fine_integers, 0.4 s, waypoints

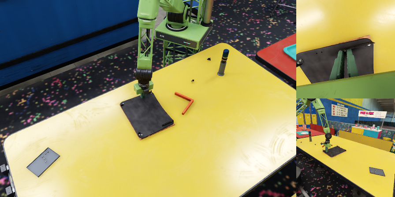R 734 73 774, -9 -12 -99, -81 58 0, 10. Base. Camera 1683 663 1971, -59 -34 -73, -48 88 -3
73352,7321,77366,13770,-26691,1035,1000,0,0,0

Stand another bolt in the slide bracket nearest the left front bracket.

73326,7264,85975,13772,-26690,1036,1000,19,-11,0
